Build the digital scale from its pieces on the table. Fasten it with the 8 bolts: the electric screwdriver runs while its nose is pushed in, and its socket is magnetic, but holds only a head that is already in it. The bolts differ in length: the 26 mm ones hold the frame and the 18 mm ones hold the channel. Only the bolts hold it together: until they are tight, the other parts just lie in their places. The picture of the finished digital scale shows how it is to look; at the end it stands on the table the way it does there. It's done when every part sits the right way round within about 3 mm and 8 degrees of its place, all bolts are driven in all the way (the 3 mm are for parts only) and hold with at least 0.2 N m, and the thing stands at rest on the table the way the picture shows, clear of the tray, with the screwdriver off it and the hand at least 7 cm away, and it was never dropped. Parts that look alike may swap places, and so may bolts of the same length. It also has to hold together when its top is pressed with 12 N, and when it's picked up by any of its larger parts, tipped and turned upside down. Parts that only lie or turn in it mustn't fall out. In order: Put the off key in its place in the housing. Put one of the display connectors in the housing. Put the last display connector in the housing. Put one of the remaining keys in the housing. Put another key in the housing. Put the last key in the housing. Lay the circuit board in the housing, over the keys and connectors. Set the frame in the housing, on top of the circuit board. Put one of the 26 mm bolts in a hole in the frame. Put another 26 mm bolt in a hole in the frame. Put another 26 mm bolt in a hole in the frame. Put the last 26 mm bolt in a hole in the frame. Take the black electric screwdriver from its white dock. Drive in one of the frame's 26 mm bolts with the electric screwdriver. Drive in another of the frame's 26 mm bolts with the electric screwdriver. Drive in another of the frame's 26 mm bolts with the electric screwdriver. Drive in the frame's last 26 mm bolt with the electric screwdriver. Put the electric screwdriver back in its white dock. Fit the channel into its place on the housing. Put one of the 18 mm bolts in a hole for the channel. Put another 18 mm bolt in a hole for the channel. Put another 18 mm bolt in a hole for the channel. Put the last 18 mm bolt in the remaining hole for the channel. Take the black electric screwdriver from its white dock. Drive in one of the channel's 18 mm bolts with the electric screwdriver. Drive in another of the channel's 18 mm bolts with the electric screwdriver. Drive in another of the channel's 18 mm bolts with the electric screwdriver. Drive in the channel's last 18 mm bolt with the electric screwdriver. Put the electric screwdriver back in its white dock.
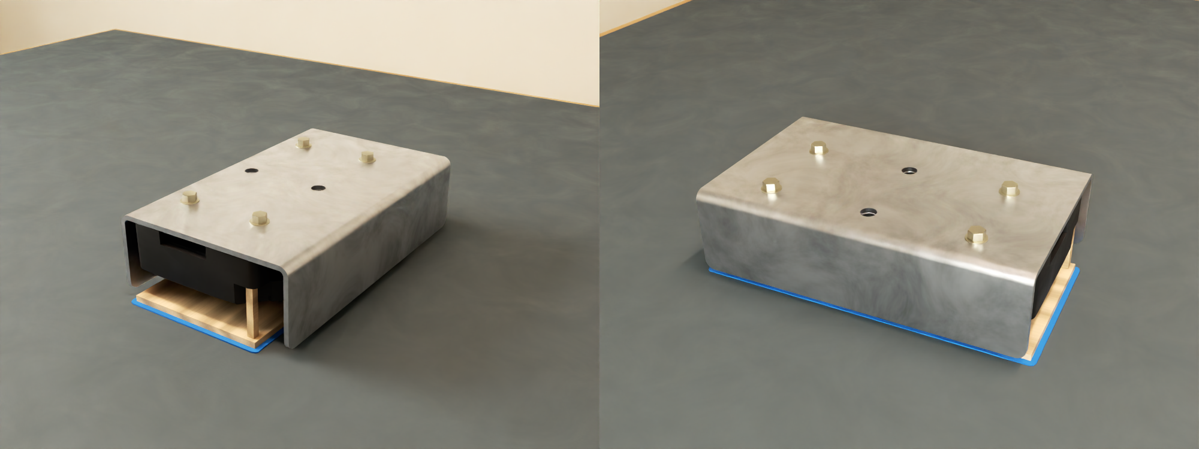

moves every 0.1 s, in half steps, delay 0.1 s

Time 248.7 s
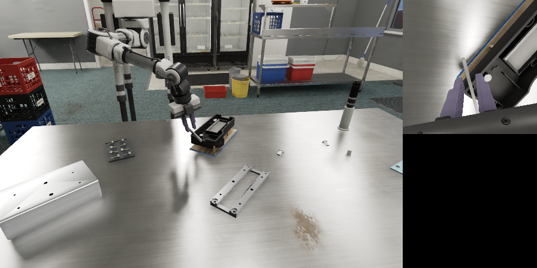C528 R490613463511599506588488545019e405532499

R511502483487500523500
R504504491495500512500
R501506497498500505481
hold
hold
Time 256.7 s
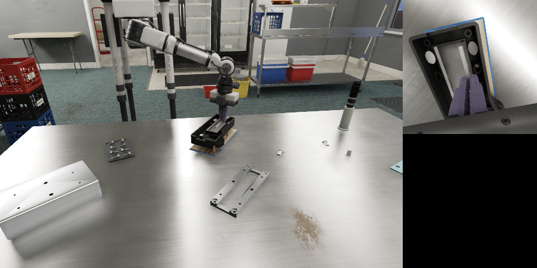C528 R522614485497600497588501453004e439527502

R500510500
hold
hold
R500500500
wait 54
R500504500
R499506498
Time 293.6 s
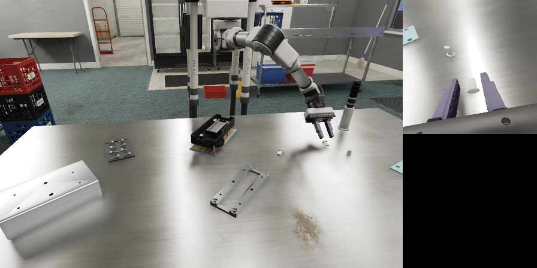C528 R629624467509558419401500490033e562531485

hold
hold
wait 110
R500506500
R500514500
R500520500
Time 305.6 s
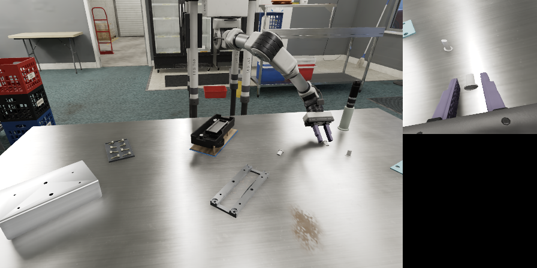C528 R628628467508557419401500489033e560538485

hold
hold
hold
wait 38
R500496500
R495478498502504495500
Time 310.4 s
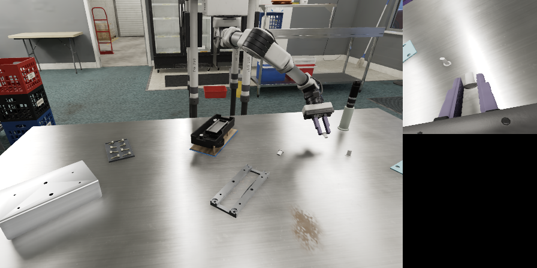C528 R622614465506563423403522510022e544531481

R442432480520554451500
R434446480520556451500
R426462475516556453500e400512502
R423472473515556456500
R419482470516558458500
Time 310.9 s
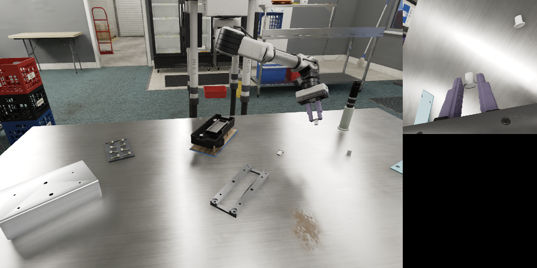C528 R606600459501574433437553557022e518532481

R414488468516560458500
R411494467514562461500e409534525
R409496468513564464500
R409500468513566464500
R407506469512566467500e425540534
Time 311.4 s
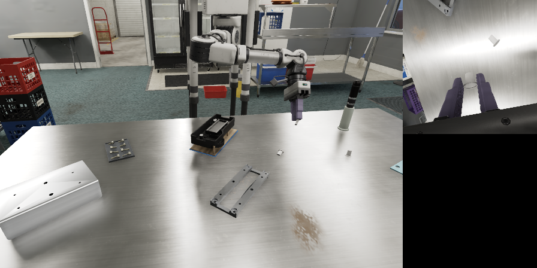C528 R583597452495583445499555583022e494543487

R409506468511566469500
R410508470509568470500
R412512469508568471500
R415522470508568476500e458538536
R424526476508560480500
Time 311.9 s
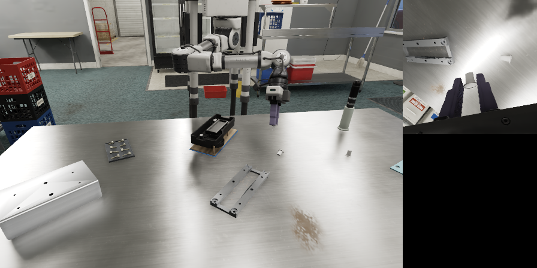C528 R560599443489590458561540569022e480553497

R441522481505548484500
R465514489503528492500
hold
hold
R500500500
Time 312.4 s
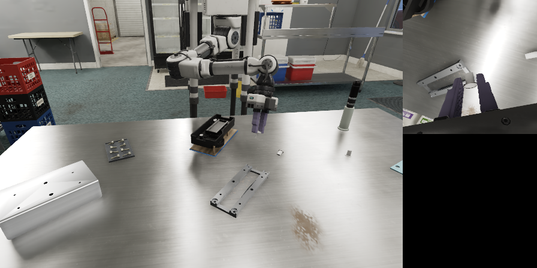C528 R549603440486592465581531549022e477557500

hold
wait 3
B500503500
B500507500
B500514500
B500520500
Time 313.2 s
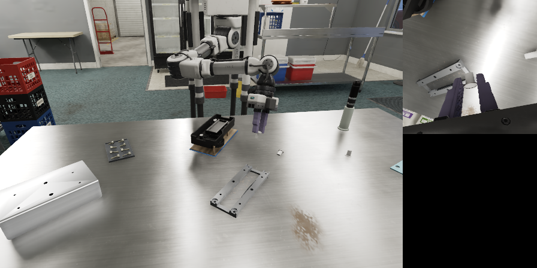C528 R551603440486592464581531549022e479557500

B500525500
B500530500
B500534500
B500538500
B500540500
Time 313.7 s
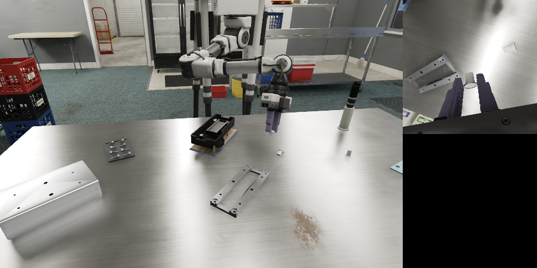C528 R566603442486592464581531549022e495557502

B500542499
B500544499
B500544500
B500543500
B500541500
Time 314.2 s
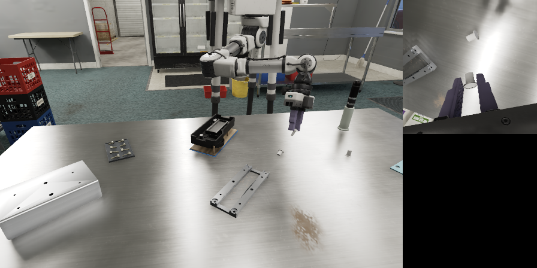C528 R588603444486592464581531549022e517557505

B500539500
B500536500
B500533500
B500528500
B500523500
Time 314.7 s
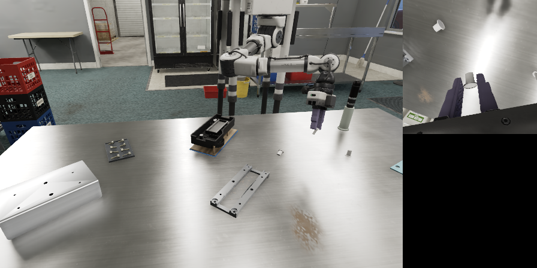C528 R607603447486592464581531549022e535557507

B500517500
B500511500
B500505500
hold
hold
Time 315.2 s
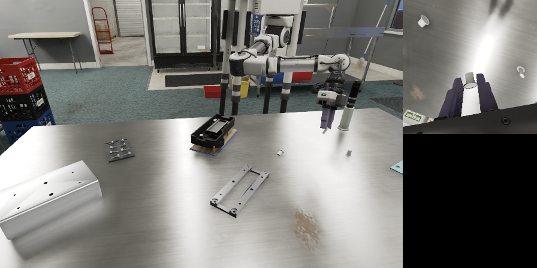C528 R613603447486592464581531549022e541557507

hold
hold
hold
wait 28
R496498502500504500500
R474490511502518495500
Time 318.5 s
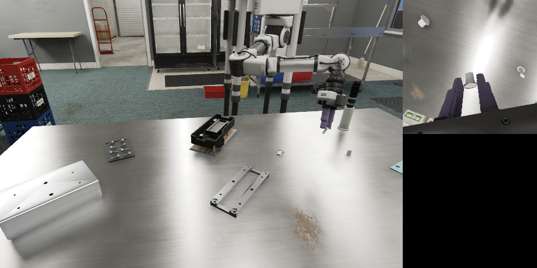C528 R613603447486592465582531548022e540557507

R447480523502538490500e469502527
R423472533502556487500e451474537
R410472540503566485500e441446542
R402478546503572485500e435440552
R398482551502574487500e437448560
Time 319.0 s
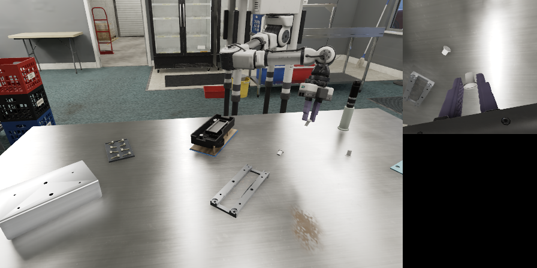C528 R594597456482595475598520504022e528550518

R396484552502576490500e441446564
R397488549501576493500e449458567
R398492546500576496500e455454566
R400496545498576496500e461464568
R398502546497576499500e465466568
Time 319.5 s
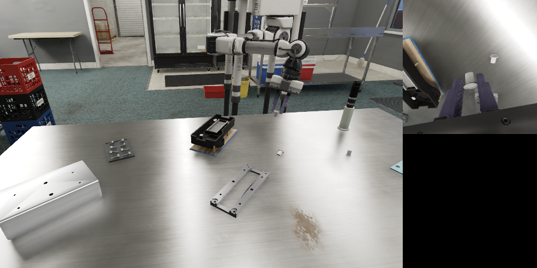C528 R567595469475596489579514441022e514538535

R396500543496574502500e470462568
R395504545496574505500
R398508546496576505500e477498564
R400508545493576508500e482478561
R398514546492574511500e487464557
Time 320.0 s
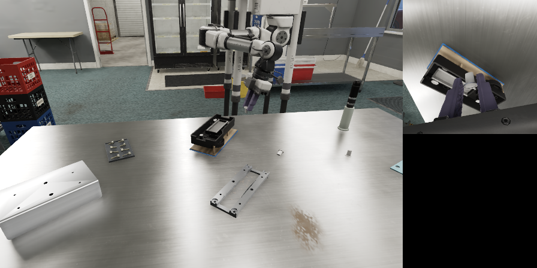C528 R540596480470595504524511404022e508532552

R398520546491574514500
R399522544489574514500e489500548
R408540543490570516500
R421546539490562516500
R447550528493544513500
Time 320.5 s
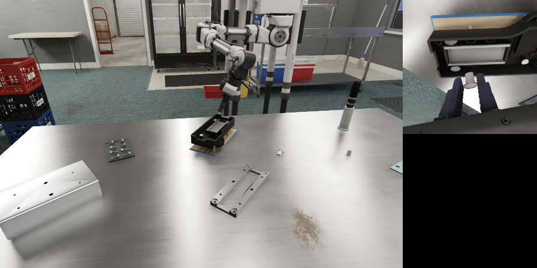C528 R516604492465592517461502408022e505534565

R468542517495524507500e498518510
R488524506499508503500
R496508502501502502500
hold
hold
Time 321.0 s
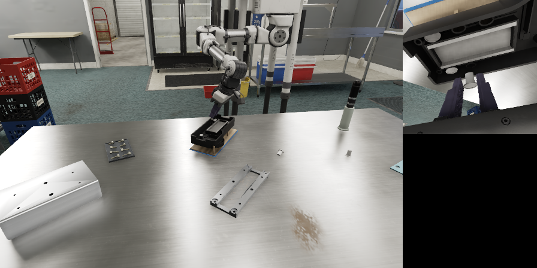C528 R512610494463591520450499413022e505536565

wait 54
R499500498
R498502496500502500500
R497502495
R498502492
R499504494
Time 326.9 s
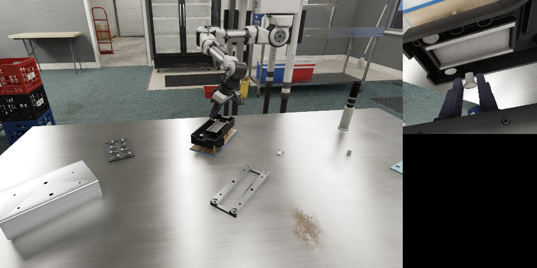C528 R511610493464591520450499414022e505537564

R499508498
R498510501
R498510501
R500510500
R500512500
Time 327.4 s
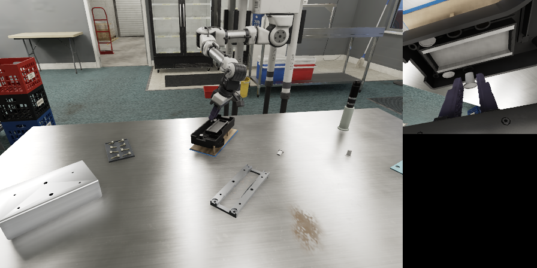C528 R511612493463591520450499414022e505538564

hold
R500506500
hold
R500502500
R499502498
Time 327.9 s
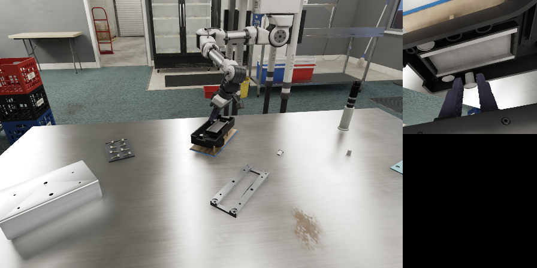C528 R511614493464591520450499414022e505539564

R499504498
R500504500
R500500500
hold
hold
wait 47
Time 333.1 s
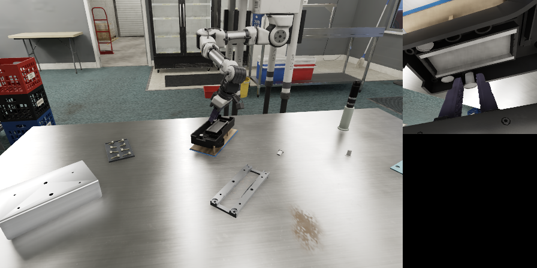C528 R511614492464591520450499414022e505539564

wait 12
R503498501
R504500503
hold
R500502500
hold
hold
R503500501
R501500502
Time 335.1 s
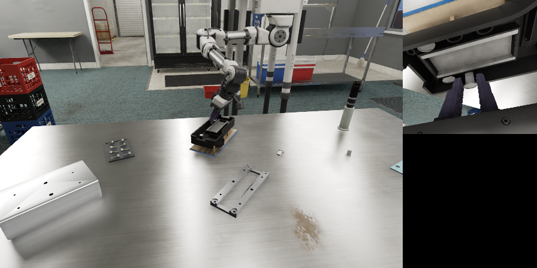C528 R511614493464591520450499414022e505539564

hold
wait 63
R500498500
R499498498
hold
hold
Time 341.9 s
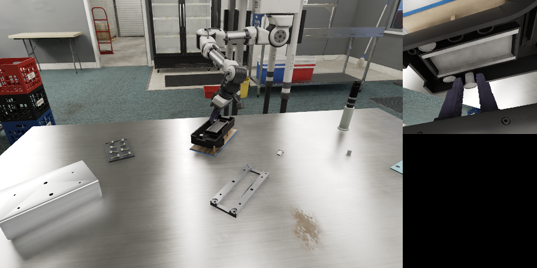C528 R511614492463591520450499414022e505539564

R500502500
hold
R502502499
hold
R499500498
R498500501
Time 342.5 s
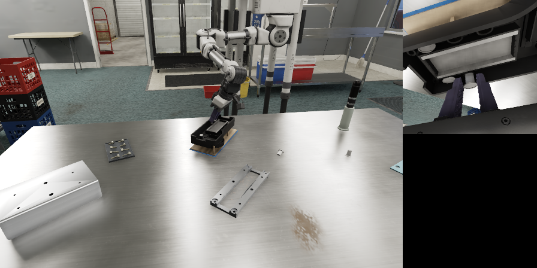C528 R512614492463591520450499414022e505540564

R497500504
hold
R501500502
hold
R499500498
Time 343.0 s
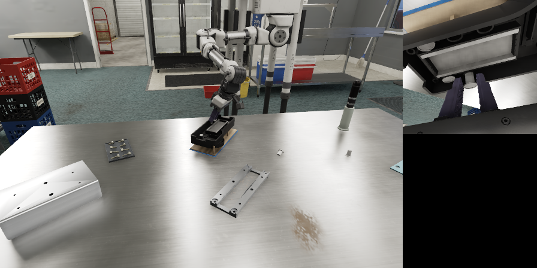C528 R511614493464591520450499414022e505540564

hold
hold
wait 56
R500502500
R501504502
R501506502
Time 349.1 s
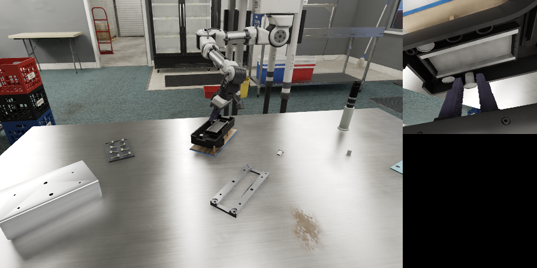C528 R511615493464591520450499414022e505540564

R500508500
R500508500
R502508499
hold
hold
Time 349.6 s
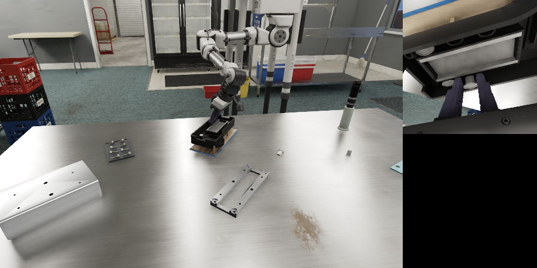C528 R511617493463591520450499414022e505541564

hold
hold
hold
hold
hold
hold
hold
hold
hold
hold
hold
hold
hold
hold
hold
hold
hold
hold
hold
hold
hold
hold
hold
hold
hold
hold
hold
hold
hold
hold
hold
hold
hold
hold
hold
hold
hold
hold
hold
hold
hold
hold
hold
hold
hold
hold
hold
hold
hold
hold
hold
hold
hold
hold
hold
hold
R500500500500500500506
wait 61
R500500500495500491500
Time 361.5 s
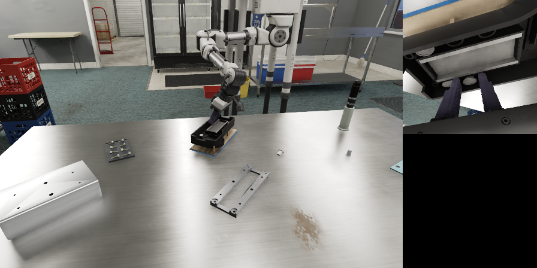C528 R511617493464591520450499414028e505541564

R500502500487498475500
R500502500480496461500
R500502500474496455500e499532580
R501502497476496458500
R499504498483498471500
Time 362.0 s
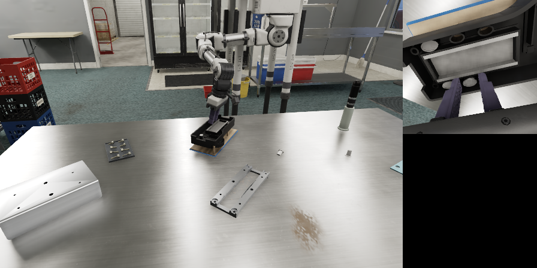C528 R511617493490599505452500412028e505547579

R500504500492500484500
R503502505497500495500
R504500507
hold
R499498503
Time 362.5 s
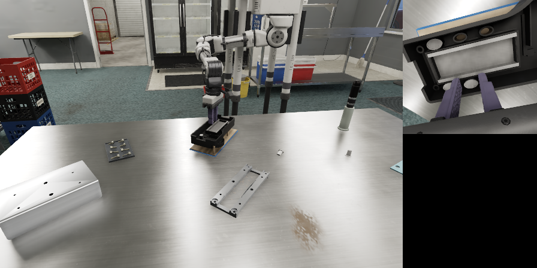C528 R512617493500600500452499412028e505550583

R497498499
R498498496
R499500494
R499502494
R497504495
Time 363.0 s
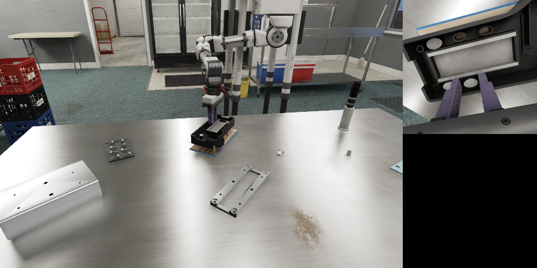C528 R512617492500600500452500412028e505550582

R495502496
R495500496
hold
R499498498
R501498502
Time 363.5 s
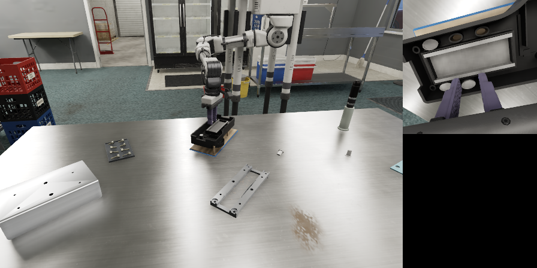C528 R511617492500600500452500412028e505550582

R503498505
R503500505
hold
hold
hold
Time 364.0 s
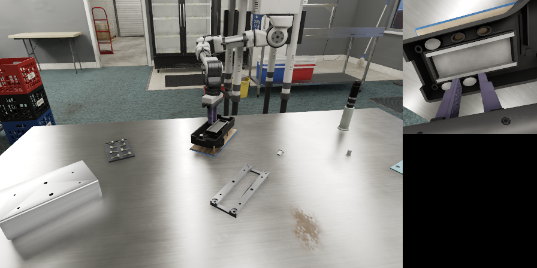C528 R511617492500600500452500412028e505550582

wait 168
R500498500
R500478500500498500500e498482501
R500454500500496500500
R512438496498482501500
R525436492495462503505
R545452483491442505500e497474495
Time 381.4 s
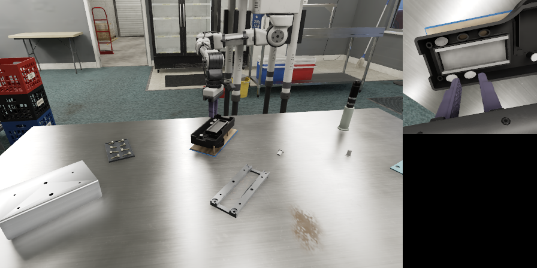C528 R514606491499600498465497406028e505544583

R562474477490430507500
R575492470492424511500
R576498469493422513497e500490469
R577502471493422513500
R578500473494422514500
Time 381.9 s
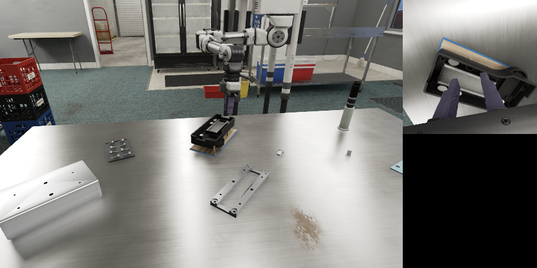C528 R532602485494599488531490406033e504541577

R578504473495424516507e500490457
R576502469494424519500
R575502470495424521500
R576502472497424520500e506480443
R577500474498424522500
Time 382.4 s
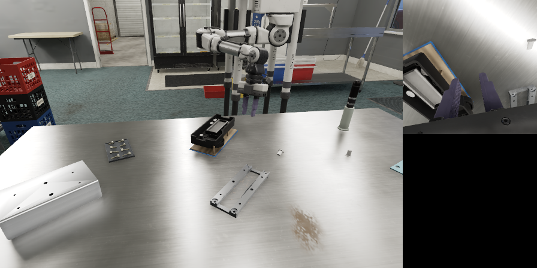C528 R552603477489597478585498448030e505537563

R577500476499424523500
R577500476498426526500e520470426
R576498472499426528500
R575498470500428530500
R577500471502428530500
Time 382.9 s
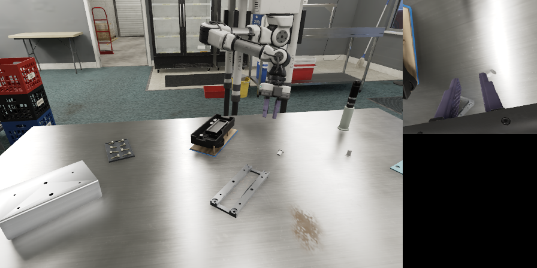C528 R571603470484593468597520513030e511530544

R579502470501428533500e548466410
R579502470502428535500
R577502471502430535500
R577502471505432536500e567468416
R578502473506432537500
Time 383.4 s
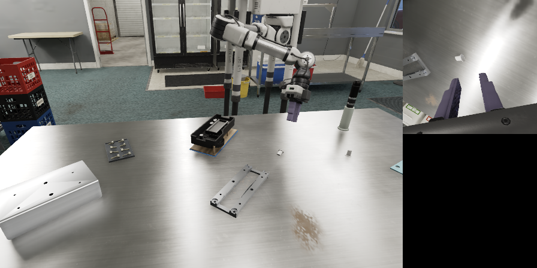C528 R592604463480589459560545566030e525522521

R580502472505432540500
R578506473505432540500e587472428
R578508473506434542500
R576512472507436544500
R575518475508436546500
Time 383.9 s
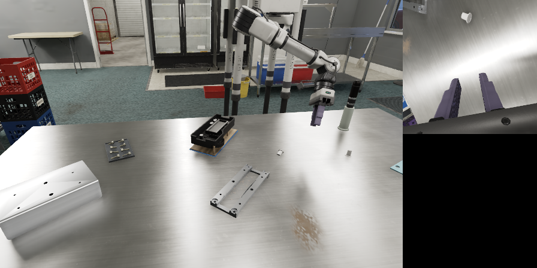C528 R612606456475583450493550586030e548515502

R572520474509436547500
R570522475509438547500e603492460
R571528477510440549500
R571534477511440551500
R569538477512442550500e593528472
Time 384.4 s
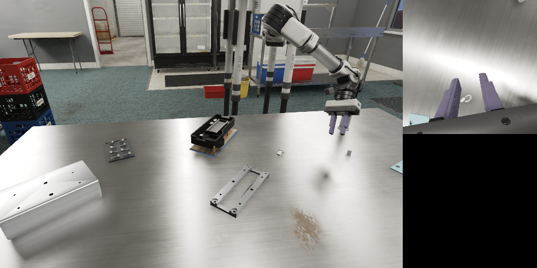C528 R631612449471575441431525567030e575515491

R561542479511448548500e577544478
R543542487507462535500
R525540492504478521500
R511524494502490508500
hold
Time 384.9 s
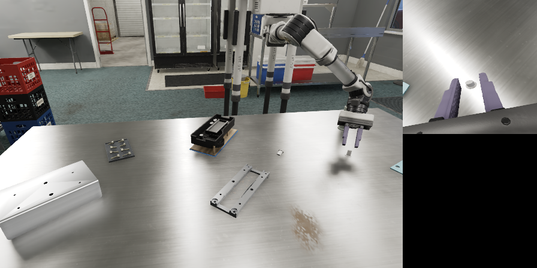C528 R640622446469571437410500544030e589524488

R500500500
hold
hold
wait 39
R500504500
R501514497498496501500
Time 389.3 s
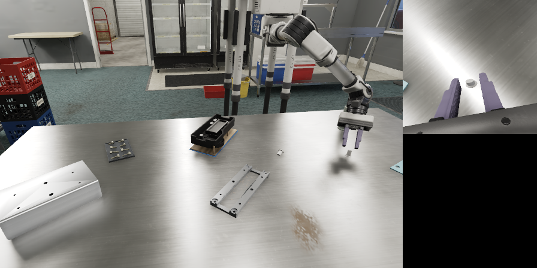C528 R640622446469571437410500544030e588524488

R501522497498494501500
R502524499
R502520499
R500514500
R500508500500500500481
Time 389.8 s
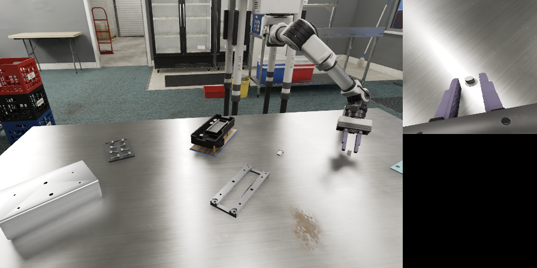C528 R641627445471571436409500542030e589528487

R500504500
hold
hold
hold
hold
